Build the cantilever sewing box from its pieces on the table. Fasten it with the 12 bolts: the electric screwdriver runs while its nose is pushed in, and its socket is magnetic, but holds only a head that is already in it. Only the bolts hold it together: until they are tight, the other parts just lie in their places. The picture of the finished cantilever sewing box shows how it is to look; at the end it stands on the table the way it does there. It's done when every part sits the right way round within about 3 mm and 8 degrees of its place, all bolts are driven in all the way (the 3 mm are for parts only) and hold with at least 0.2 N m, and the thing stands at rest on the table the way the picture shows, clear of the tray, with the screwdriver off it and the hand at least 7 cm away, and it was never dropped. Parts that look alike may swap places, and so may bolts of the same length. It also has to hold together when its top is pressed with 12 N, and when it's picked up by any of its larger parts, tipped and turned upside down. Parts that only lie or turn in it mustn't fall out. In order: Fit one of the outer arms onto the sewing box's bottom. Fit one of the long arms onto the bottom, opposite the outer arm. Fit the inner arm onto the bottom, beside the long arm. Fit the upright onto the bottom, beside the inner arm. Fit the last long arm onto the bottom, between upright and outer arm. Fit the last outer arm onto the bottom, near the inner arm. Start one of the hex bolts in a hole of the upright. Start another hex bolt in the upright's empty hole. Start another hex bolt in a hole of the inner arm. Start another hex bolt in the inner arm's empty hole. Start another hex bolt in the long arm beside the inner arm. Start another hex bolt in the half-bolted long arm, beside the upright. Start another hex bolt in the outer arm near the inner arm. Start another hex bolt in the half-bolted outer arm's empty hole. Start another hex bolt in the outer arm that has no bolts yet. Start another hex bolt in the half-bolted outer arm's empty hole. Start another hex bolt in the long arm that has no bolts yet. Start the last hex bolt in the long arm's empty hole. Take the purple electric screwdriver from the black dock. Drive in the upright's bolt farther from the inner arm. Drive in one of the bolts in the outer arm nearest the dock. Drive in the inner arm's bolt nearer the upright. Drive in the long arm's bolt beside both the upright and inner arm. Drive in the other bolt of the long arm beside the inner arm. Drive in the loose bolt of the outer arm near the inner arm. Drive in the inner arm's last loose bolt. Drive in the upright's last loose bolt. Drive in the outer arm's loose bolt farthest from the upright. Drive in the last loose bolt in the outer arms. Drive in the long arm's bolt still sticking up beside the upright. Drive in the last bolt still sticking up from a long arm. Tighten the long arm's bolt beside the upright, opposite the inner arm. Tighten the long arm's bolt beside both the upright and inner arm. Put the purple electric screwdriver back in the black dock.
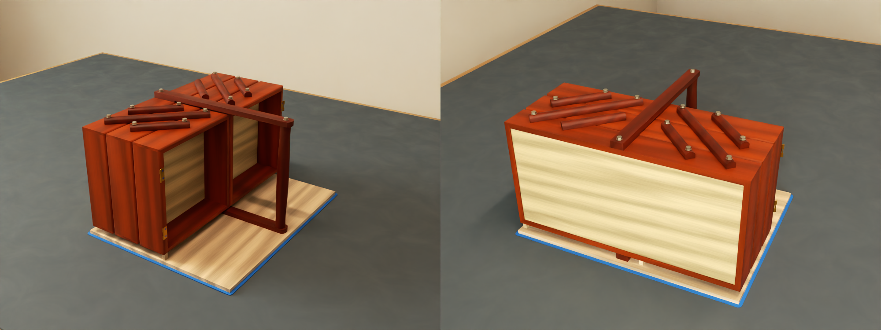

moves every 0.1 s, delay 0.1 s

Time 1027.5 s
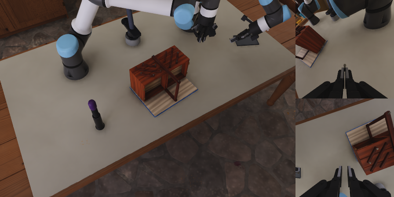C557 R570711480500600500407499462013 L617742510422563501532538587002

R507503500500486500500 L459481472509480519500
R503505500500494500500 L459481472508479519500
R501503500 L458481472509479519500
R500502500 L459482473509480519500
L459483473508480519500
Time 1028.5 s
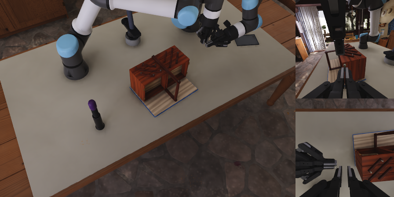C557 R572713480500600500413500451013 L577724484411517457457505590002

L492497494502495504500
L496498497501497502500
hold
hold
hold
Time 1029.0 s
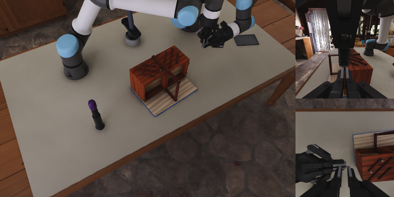C557 R572713480500600500413500451013 L574723481414513451451500587002

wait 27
R500501500
R499503500
R498505500
R499505500
R500504500
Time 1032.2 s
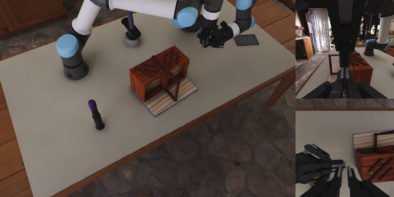C557 R571715480500600500413500451013 L574723481414513451451500587002

R500503500
hold
R500501500
hold
R500500500500500500487
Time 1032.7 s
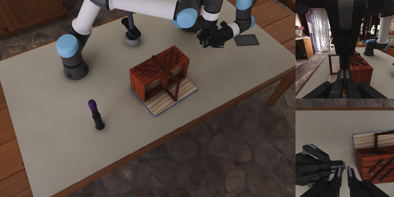C557 R571716480500600500413500451013 L574723481414513451451500587002

R500500500
hold
hold
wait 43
L500500500500500500514
L500500500500500500508
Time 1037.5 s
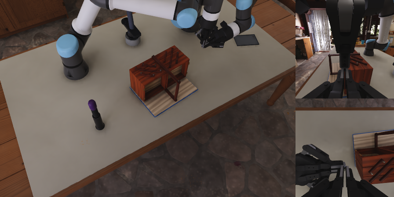C557 R571716480500600500413500451005 L574723481414513451451500587003

hold
hold
hold
R499499499 L503499501
R496499499 L506499503
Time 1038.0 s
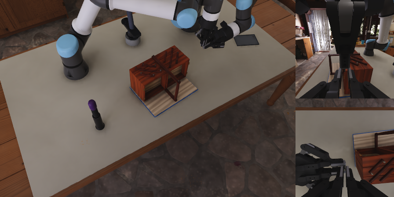C557 R571716480500600500413500451005 L574723481414513452451500587014

R491500500 L512499507500501500500
R484502502 L517500511499502498496
R475504504 L524502517497505495500
R466504507 L530505521496509492500
R458507510 L536509525494514488500
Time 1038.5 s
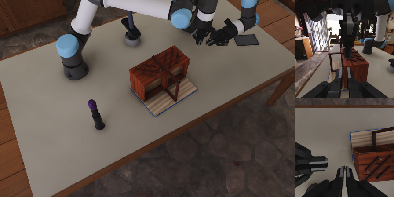C557 R560717481500600500413500451005 L585723489412517457457506590010

R453509513 L539513528492517485500
R455510513 L540516529491519483500
R459510512 L540517530491521481500
R467511510 L541517530491521481500
R476512507 L543517531491521480500
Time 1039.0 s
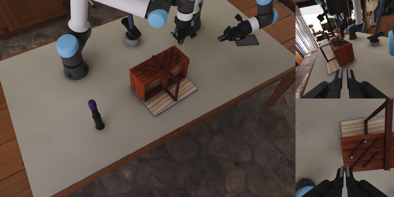C557 R539722487501600500413501451005 L604730503409537480490528596010

R486511504 L542517531491521480500
R493509502 L542517531491522480500
R498506501 L542518530491522480500
R500504500 L542517530491521480500
L543517531491521480500
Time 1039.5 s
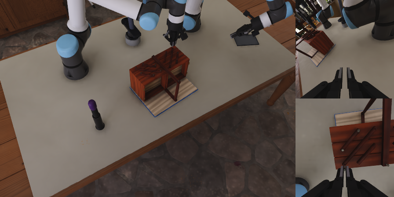C557 R533727489500600500413500451005 L627740520424565502537540584010

L543517531491521480500
L542517531491521479500
L542516530491521479500
L543516530491521479500
L544516530491521479500
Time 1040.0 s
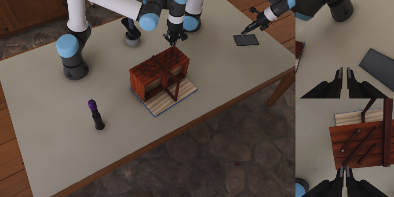C557 R534727489500600500413500451005 L650749536454588511576533555010

L544516530491521479500
L542516528491520480500
L538516526492519481500
L533516523493516483500
L525515517495512487500
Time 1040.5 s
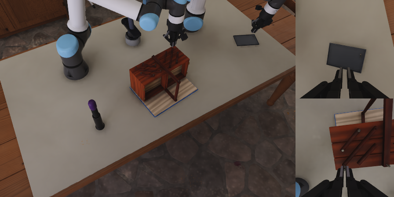C557 R533727489500600500413500451005 L673758552490599504598509517010

L518513511496509490500
L510509505498505494500
L504506502
L501503500
L500501500
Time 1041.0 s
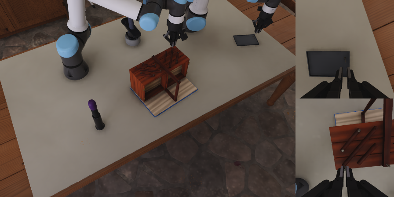C557 R534727489500600500413500451005 L678763555499600500600501509010

hold
hold
hold
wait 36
L500501500500500499505
R500501501 L500504501500498498500
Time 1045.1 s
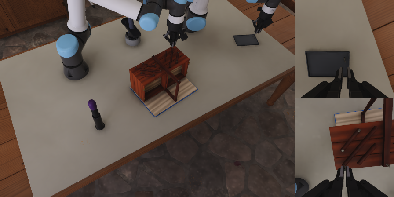C557 R533727489500600500413500451005 L678763555500600501600500509017

L499509502500495497496
R500502500 L498516504501491495500
R500503500 L498520505501489494500
R500503500 L499519504501490494500
L499515502501493496500
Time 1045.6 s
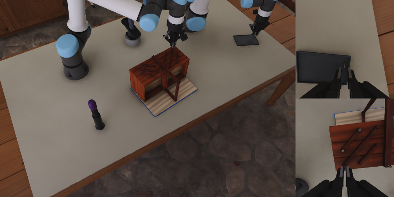C557 R533729489500600500413500451005 L678772557509600503596491525013

R500501500 L499510501501496498500
R500501500 L500507501500499499500
R500501500 L500504500
R500501500 L500502500
hold
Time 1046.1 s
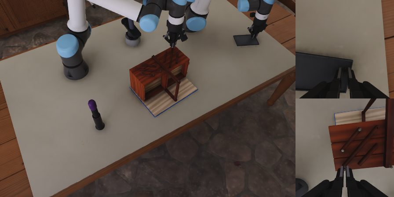C557 R533729489500600500413500451005 L678774557510599503596490527013

hold
L500500500500500500495
R500500500
hold
hold
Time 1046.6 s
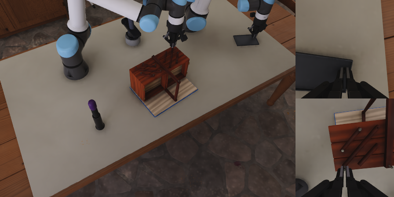C557 R533729489500600500413500451005 L678774557510599503596490527005

hold
R500501500
hold
L497501500
L495501500
L492501500
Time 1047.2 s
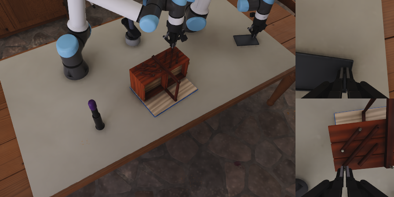C557 R533730489500600500413500451005 L677774557510599503596490527005

L491501500
L493501500
L496501500500500500508
hold
L499500500
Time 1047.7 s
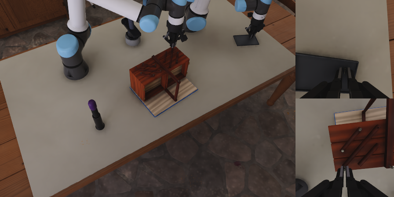C557 R533730489500600500413500451005 L674775557510599503596490527013

hold
hold
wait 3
L500498500500500500497
L501494499500500501506
L501490498499500502500
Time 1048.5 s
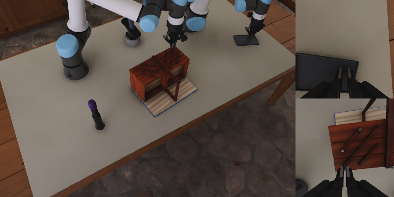C557 R533730489500600500413500451005 L674773557510599503596490527009

L502485496499500505500
L502483495498500507500
L502484495498500506500
L501489497499500504500
L501495498
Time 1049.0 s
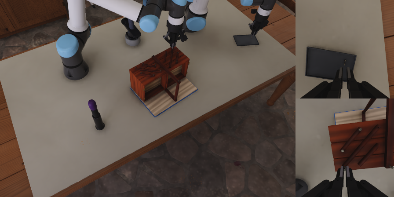C557 R533730489500600500413500451005 L674766555501600501596499527009

L500499499500500501500
L500500500
hold
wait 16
R500500500500499500500
R500500500500492500500 L500502500500501500500
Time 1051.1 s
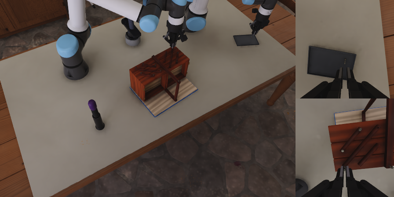C557 R533730489500600500414500449005 L675765555500600501596500527009

R500501500500482500500 L500505500500503500500
R501503500499470500500 L500511500500507500500
R501504500499460500500 L500515500500511500500
R500504500499455500500 L499516499500511500500
R500503500500455500500 L499514499500509500500
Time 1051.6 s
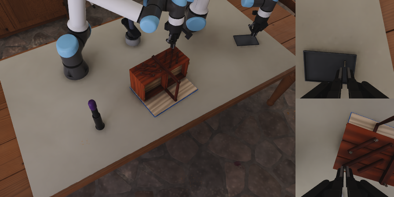C557 R534731489500600499456499410005 L674771555500600501599500513009

R499502500500454500500 L500511500500505500500
R499502500500454500500 L500507500500502500500
R500502500499454500500 L500504500
R500502500499453500500 L501503500
R500502500500454500500
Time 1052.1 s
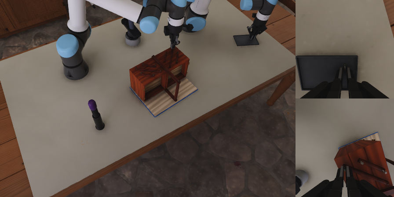C557 R534731489500600500548500412005 L675775555500600501600500508009

R500502500500455500500 L500501500500500500503
R500502500499454500500 L500501500500500500503
R500502500499453500500 L500501500500500500487
R500502499500454500500
R500502499500454500500
